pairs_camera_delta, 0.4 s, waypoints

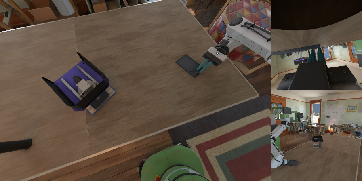R 368 -118 565, -67 70 24, 64 71 -28, 10. Base. Head -20 68. Camera 507, 0 -37 -93

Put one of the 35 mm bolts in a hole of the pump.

position x=-1 y=-4 z=+0 | base forward=+0 left=+0 turn_left=+0.0 | head pan=-0.1 tilt=+0.0
